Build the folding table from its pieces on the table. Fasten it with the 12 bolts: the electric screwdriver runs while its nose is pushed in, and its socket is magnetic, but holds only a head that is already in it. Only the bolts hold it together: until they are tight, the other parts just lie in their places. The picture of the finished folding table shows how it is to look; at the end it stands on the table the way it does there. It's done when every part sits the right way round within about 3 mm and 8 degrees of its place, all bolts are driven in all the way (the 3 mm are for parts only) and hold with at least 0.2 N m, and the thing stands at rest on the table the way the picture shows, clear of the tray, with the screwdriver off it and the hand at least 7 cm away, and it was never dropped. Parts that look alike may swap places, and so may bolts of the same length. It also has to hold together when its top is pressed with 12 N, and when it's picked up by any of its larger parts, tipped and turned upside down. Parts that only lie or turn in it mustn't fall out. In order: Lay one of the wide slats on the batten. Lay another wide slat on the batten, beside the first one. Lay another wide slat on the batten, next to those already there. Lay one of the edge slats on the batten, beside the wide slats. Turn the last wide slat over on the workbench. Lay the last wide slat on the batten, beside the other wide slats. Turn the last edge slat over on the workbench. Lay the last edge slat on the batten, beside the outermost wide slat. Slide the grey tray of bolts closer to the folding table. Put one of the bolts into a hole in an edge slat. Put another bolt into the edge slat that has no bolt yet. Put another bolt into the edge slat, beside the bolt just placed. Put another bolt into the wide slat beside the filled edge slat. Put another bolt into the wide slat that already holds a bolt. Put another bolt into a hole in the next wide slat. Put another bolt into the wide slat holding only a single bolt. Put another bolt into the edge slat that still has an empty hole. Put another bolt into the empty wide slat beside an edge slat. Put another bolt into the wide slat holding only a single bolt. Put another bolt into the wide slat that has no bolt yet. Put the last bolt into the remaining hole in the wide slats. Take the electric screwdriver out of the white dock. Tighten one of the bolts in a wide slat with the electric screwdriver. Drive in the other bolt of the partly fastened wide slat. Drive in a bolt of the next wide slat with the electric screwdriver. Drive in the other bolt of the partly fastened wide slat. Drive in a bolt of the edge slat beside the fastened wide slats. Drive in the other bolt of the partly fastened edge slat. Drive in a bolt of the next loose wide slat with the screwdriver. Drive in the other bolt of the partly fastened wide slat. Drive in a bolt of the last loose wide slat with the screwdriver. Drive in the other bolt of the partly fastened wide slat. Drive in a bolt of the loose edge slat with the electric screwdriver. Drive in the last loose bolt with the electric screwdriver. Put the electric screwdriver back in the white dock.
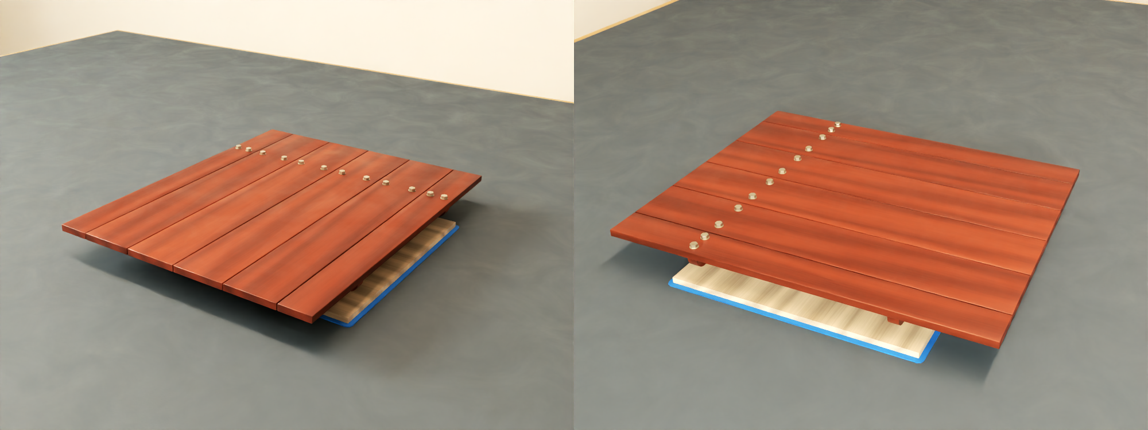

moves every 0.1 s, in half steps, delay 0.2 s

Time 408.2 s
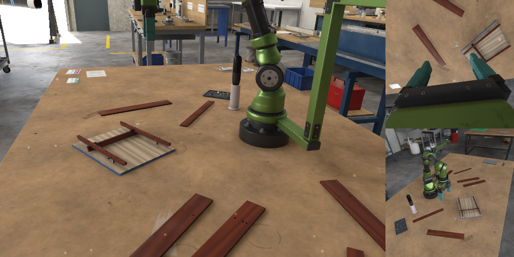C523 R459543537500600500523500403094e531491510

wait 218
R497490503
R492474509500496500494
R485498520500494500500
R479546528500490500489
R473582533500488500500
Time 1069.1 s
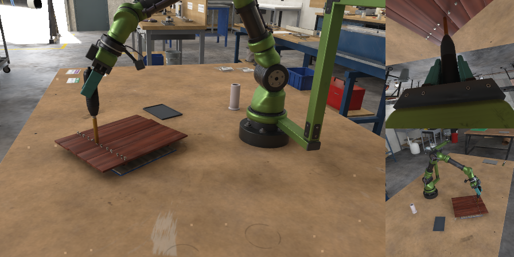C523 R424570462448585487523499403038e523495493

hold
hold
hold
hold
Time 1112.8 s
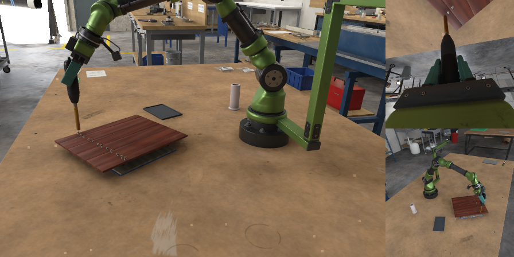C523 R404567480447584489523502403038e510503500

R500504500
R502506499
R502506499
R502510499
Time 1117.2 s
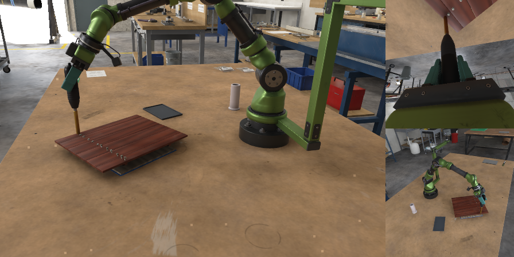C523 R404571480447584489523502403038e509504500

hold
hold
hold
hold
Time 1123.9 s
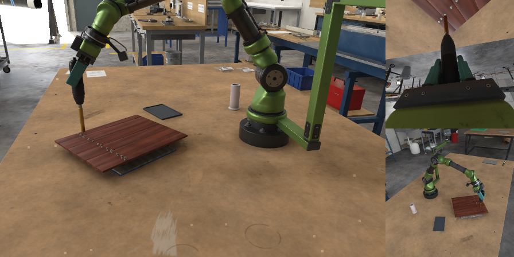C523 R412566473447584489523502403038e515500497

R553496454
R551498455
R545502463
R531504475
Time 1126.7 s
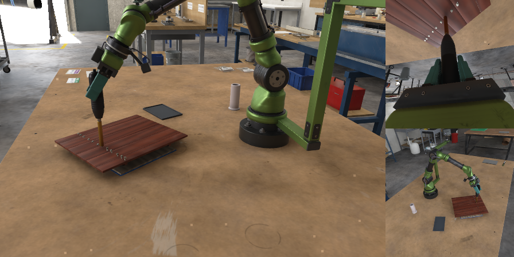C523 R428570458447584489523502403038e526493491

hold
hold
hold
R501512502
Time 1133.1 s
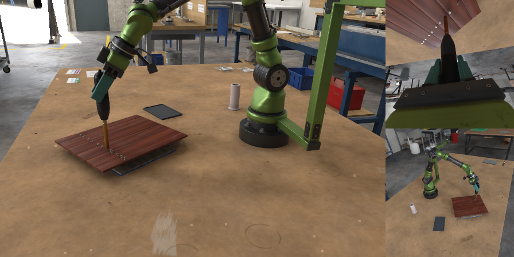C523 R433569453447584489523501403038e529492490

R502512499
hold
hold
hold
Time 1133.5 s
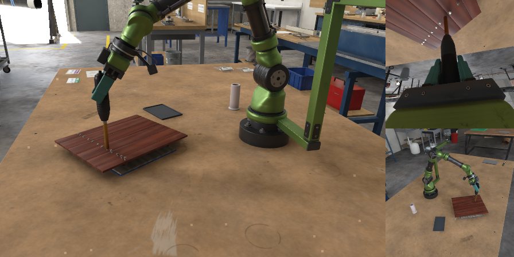C523 R433570454447584489523501403038e529492490

hold
hold
hold
hold
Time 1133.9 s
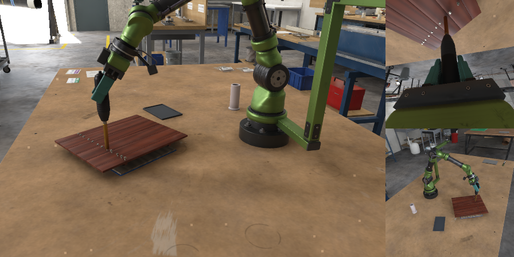C523 R433570453447584489523502403038e529492490

R503512500
hold
hold
R500510500
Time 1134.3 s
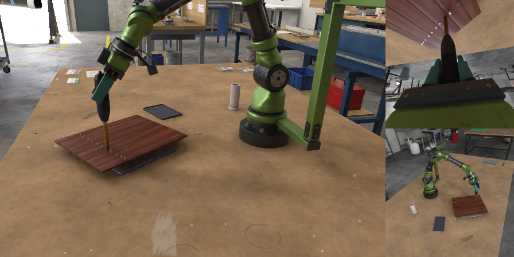C523 R433570453447584489523502403038e529492490

hold
hold
R501512502
hold
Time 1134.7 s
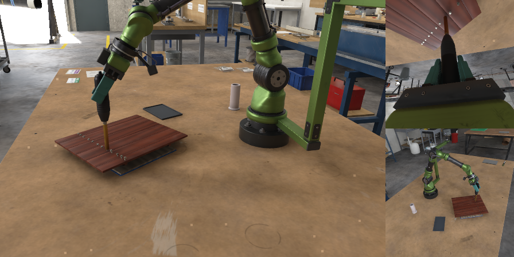C523 R433570453447584489523502403038e529492490

hold
hold
R501510502
hold
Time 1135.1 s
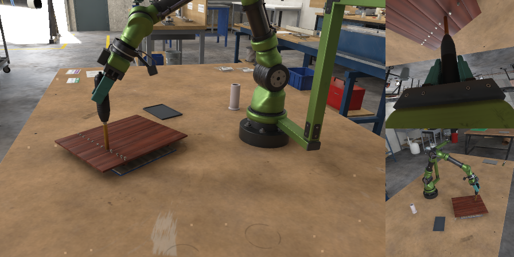C523 R433570453447584489523502403038e529492490

hold
hold
hold
hold
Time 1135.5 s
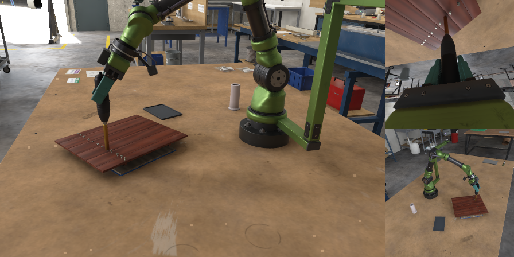C523 R433571453447584489523502403038e529492490

R501512502
hold
hold
hold
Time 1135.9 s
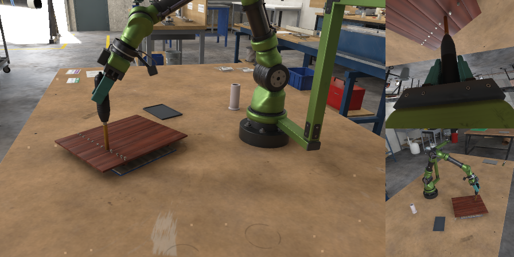C523 R433571453447584489523502403038e529492490

hold
hold
hold
hold
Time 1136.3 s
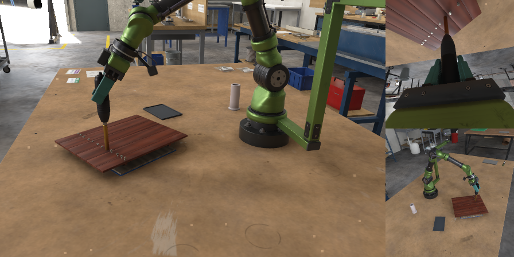C523 R433571454447584489523501403038e529492490

hold
R501512502
hold
hold
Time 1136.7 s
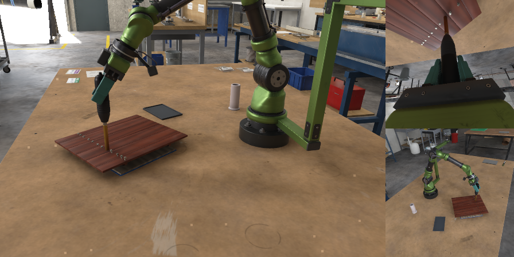C523 R433571454447584489523501403038e529492490

hold
hold
R501512502
hold
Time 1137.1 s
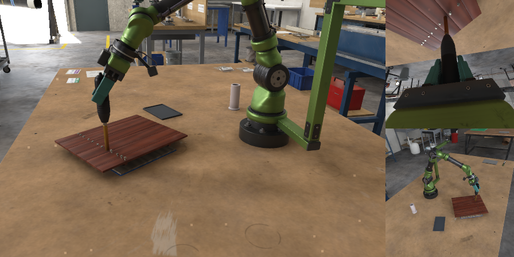C523 R433571453447584488524502403038e529492490

hold
hold
hold
hold
hold
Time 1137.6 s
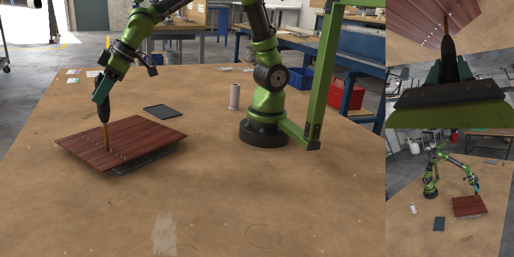C523 R433571453447584489523502403038e529492490

hold
hold
hold
hold
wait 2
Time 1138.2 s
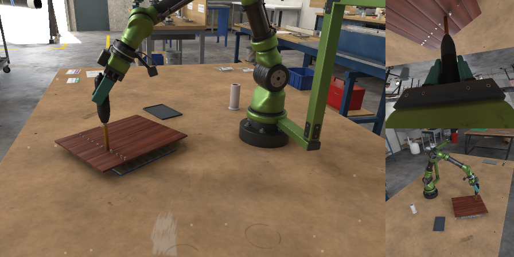C523 R433571453447584489523502403038e529492490

hold
hold
hold
hold
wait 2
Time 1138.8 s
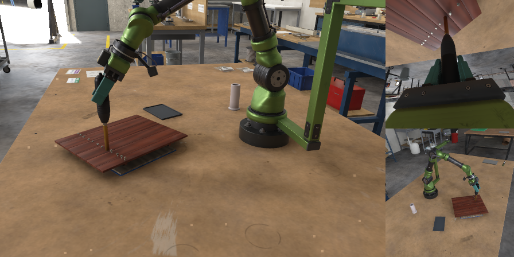C523 R433571453447584489523502403038e529492490

hold
hold
hold
hold
hold
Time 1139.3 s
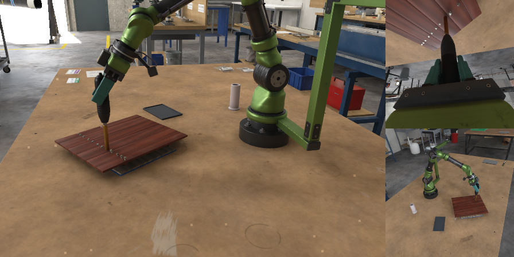C523 R433571453447584489523502403038e529492490

hold
hold
hold
hold
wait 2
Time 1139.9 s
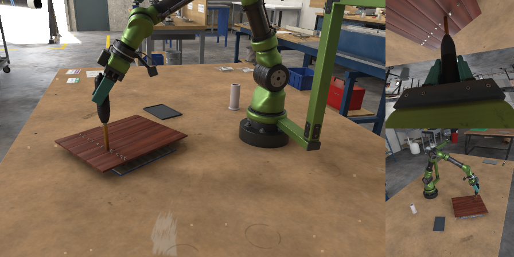C523 R433571453447584489523502403038e529492490

hold
hold
hold
hold
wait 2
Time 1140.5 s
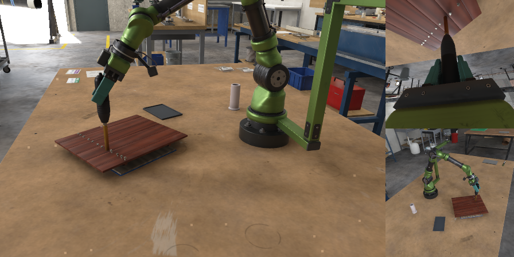C523 R433571453447584489523502403038e529492490

hold
hold
hold
hold
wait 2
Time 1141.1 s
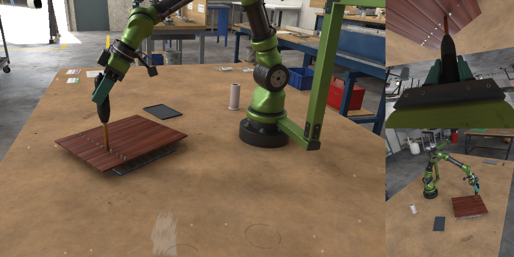C523 R433571453447584489523502403038e529492490

hold
hold
hold
hold
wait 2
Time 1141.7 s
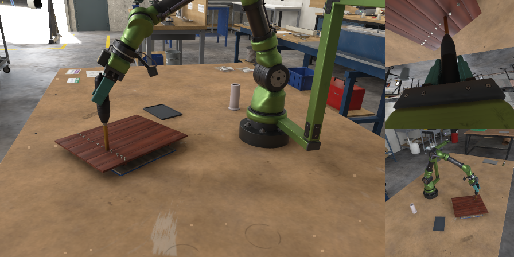C523 R433571453447584489523502403038e529492490

hold
hold
hold
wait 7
R501504502
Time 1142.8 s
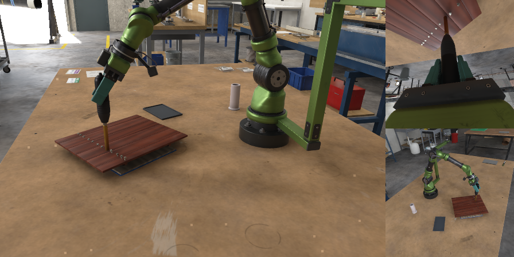C523 R433571453447584489523502403038e529492490

R500492503
R503482500
R508474494
R514474489
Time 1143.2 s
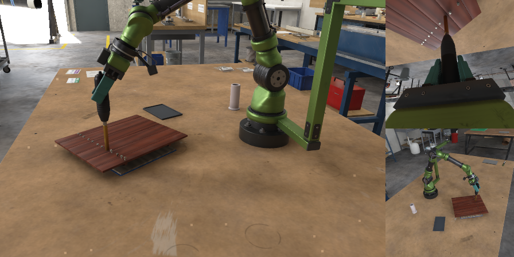C523 R433570454447584488523501403038e529492490

R519490482
R517504483
R508506491
R503506497
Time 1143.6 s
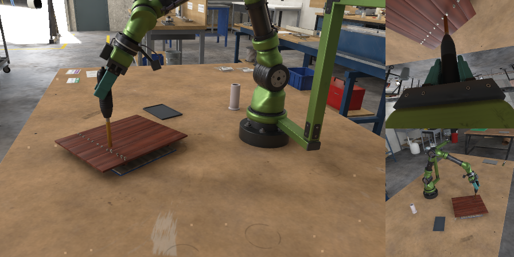C523 R436567451447584489523502403038e532491490

R502506499
R502506499
R502506499
R504508499
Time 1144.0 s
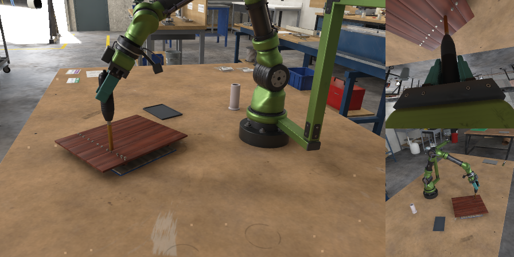C523 R437568450447584489523502403038e532491490

R506508501
R504510502
R504512502
R503514500
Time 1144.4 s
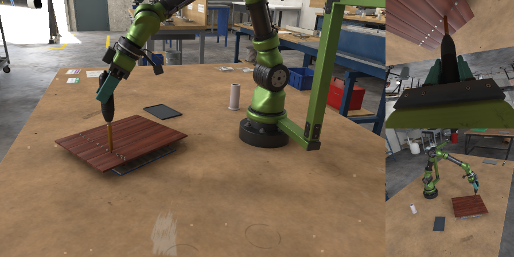C523 R437569450446583489523502403038e532491489

R503514500
R501514502
R501516502
hold
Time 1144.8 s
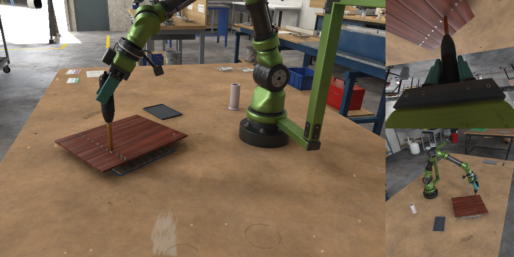C523 R437569450446583489523502403038e532491489

hold
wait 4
R501514502
R502508499
R502504499
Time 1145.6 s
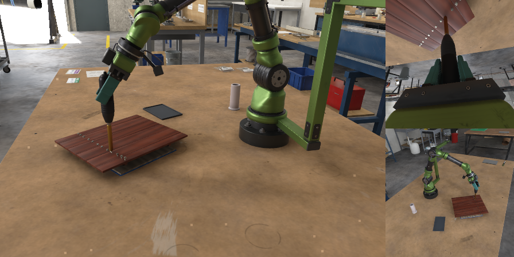C523 R437569450446584489523502403038e532491489

R504500499
R504500499
R504504502
hold
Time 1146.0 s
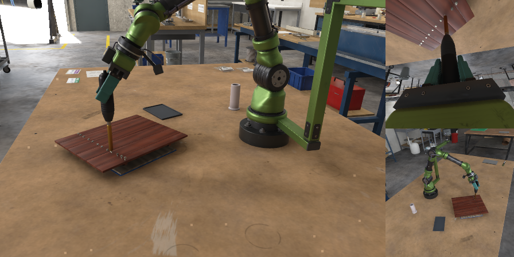C523 R437569450446584489523502403038e532491489

R501504504
R501506504
R499508506
R497508503
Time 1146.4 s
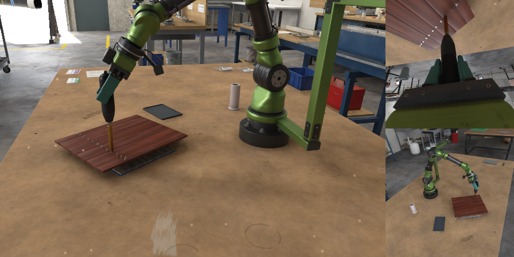C523 R438569450446584488523502403038e532491489

R497510500
R499512498
R499512498
R500512500
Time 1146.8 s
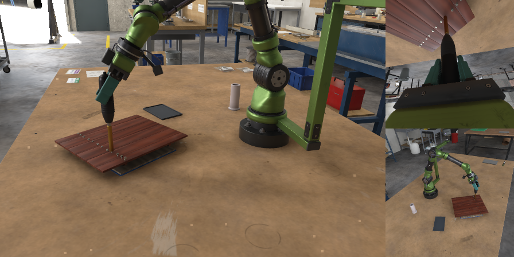C523 R437570450447584489523501403038e532492489

hold
hold
R500510500
hold
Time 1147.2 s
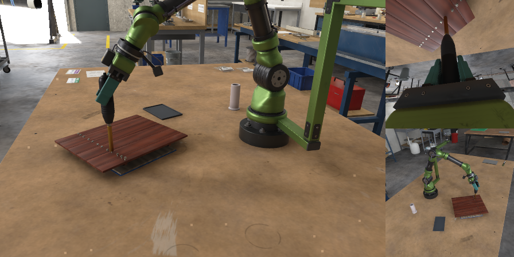C523 R437570450447584489523502403038e531492489

hold
hold
hold
R500512500
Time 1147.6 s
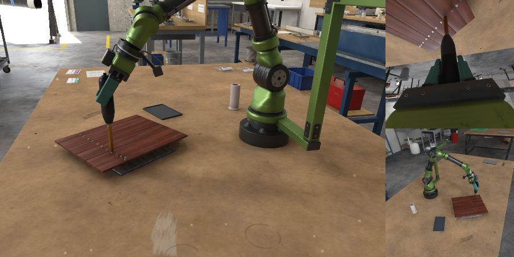C523 R437570450447584489523502403038e531492489

hold
hold
R501512502
hold
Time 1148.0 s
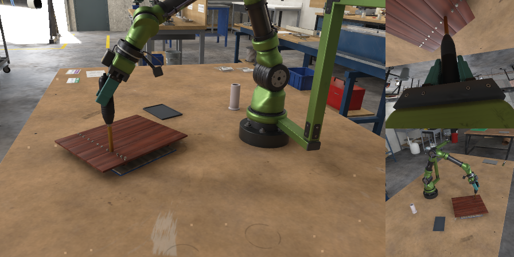C523 R437570450447584489523502403038e531492489

hold
hold
hold
hold
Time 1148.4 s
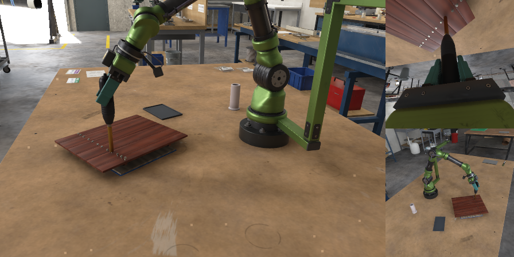C523 R437571450447584489523502403038e532492489

hold
R501510502
hold
hold
